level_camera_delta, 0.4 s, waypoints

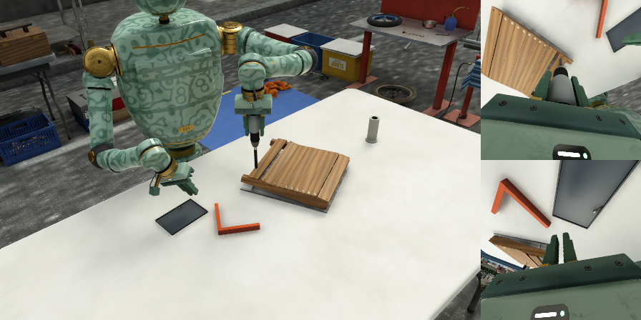R -205 812 1010, 45 87 20, -87 37 33, 10. L 7 645 1088, 0 100 0, -99 0 11, 36. Base. Camera 893, -3 57 82, 100 6 0

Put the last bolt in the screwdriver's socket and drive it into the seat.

R471512501460418504501 L499499500500500499490
